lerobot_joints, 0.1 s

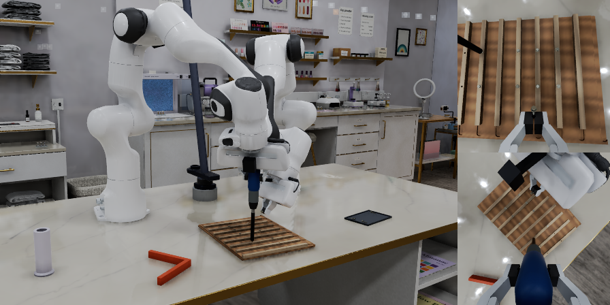R joints 22 8 -3 126 23 56 -127, 532 -150 214, -23 26 -94, 76 65 -1, 34. L joints 60 26 -13 130 90 25 47, 434 -28 68, 0 -51 -86, -99 12 -7, 2. Camera 1574 -923 509, -82 54 -17, 55 84 1
{"right_j1.pos": 21.8, "right_j2.pos": 7.9, "right_j3.pos": -3.1, "right_j4.pos": 126.5, "right_j5.pos": 22.8, "right_j6.pos": 55.7, "right_j7.pos": -126.6, "right_grip.pos": 43, "left_j1.pos": 59.6, "left_j2.pos": 25.6, "left_j3.pos": -13.0, "left_j4.pos": 130.2, "left_j5.pos": 89.9, "left_j6.pos": 25.3, "left_j7.pos": 46.6, "left_grip.pos": 2}

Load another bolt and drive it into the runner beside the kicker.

{"right_j1.pos": 21.8, "right_j2.pos": 8.0, "right_j3.pos": -3.1, "right_j4.pos": 126.9, "right_j5.pos": 23.1, "right_j6.pos": 55.2, "right_j7.pos": -126.9, "right_grip.pos": 0, "left_j1.pos": 59.8, "left_j2.pos": 28.2, "left_j3.pos": -10.2, "left_j4.pos": 125.9, "left_j5.pos": 96.1, "left_j6.pos": 25.8, "left_j7.pos": 49.8, "left_grip.pos": 4}
